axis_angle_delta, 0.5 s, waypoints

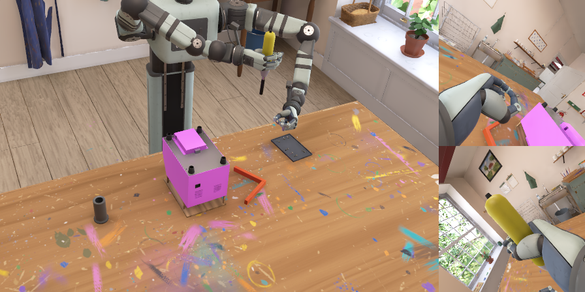R 557 153 480, 2 100 3, 100 -2 0, 0, tips 11 44 98, 18 41 105, 3 37 103, -9 35 99. L 574 173 218, 21 -98 -1, -98 -21 0, 0, tips 15 -35 90, 16 -45 91, 6 -37 53, -9 -36 46. Base. Camera 1753 -579 1218, -71 32 -63, 37 93 7

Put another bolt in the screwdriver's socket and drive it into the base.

right position: -0.1 0.0 0.1; rotation: -0.22 0.22 -0.95 1.1; gripper: 0.0; thumb: 0.5 2.0 -1.2; index: -0.2 -1.9 -1.0; middle: 0.2 -0.5 -0.3; ring: 0.0 -0.1 0.0
left position: 0.9 -1.4 1.0; rotation: -0.97 -0.21 0.13 9.0; thumb: 0.1 -0.5 -0.2; index: 0.1 0.4 -0.3; middle: 0.0 0.0 0.0; ring: 0.0 0.0 0.1
base: 0.0 -0.1 0.0
